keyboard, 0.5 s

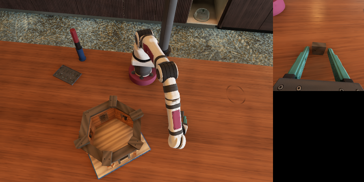R 223 908 413, 24 64 73, 95 0 -31, 52. Camera 936, 0 85 53, 100 0 0

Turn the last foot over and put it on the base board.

> x37
